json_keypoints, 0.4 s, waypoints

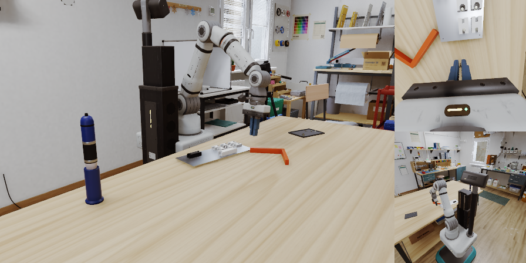R -58 -476 816, -10 2 -99, 20 98 -1, 6. Base. Camera -1168 -1084 1147, 75 62 -25, 64 -77 0
{"arm": {"points": [-45.8, -477.5, 935.7, -60.7, -488.4, 816.4, -55.4, -462.9, 816.3]}, "base": [0.0, 0.0, 0.000]}

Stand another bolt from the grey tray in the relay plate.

{"arm": {"points": [-133.1, -449.8, 932.9, -137.6, -459.4, 813.0, -133.5, -439.8, 812.9]}}
